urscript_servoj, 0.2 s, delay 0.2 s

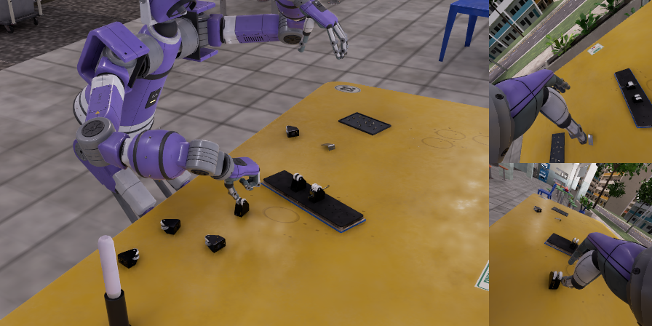R joints 91 58 -52 76 118 -76 -57, 545 -259 79, -9 26 -96, 37 91 21, 18, tips 15 24 125, 15 70 126, 7 44 74, -10 40 66. L joints 124 25 -45 95 56 -115 49, 572 108 341, 0 0 -100, -100 0 0, 96, tips 15 12 123, 21 -106 124, 4 -106 125, -13 -107 122. Torso joints 307. Base. Camera 1310 -1400 905, -49 73 -48, 84 54 -3
servoj([1.5905, 1.0041, -0.9003, 1.3335, 2.0597, -1.3270, -1.0019]) # right
rq_move(208) # right
set_thumb([0.015, 0.024, 0.125]) # right
set_index([0.015, 0.070, 0.126]) # right
set_middle([0.007, 0.044, 0.074]) # right
set_ring([-0.010, 0.040, 0.066]) # right
servoj([2.1654, 0.4449, -0.7922, 1.6660, 0.9772, -2.0113, 0.8514]) # left
rq_move(0) # left
set_thumb([0.015, 0.012, 0.123]) # left
set_index([0.021, -0.106, 0.124]) # left
set_middle([0.004, -0.106, 0.125]) # left
set_ring([-0.013, -0.107, 0.122]) # left
set_torso([0.307])
set_base([0.000, 0.000, 0.0000])

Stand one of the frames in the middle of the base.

servoj([1.6988, 0.9280, -0.9594, 1.3095, 1.9504, -1.4821, -1.2494]) # right
set_middle([0.006, 0.044, 0.074]) # right
servoj([2.1704, 0.4432, -0.7910, 1.6635, 0.9785, -2.0136, 0.8509]) # left
set_torso([0.306])
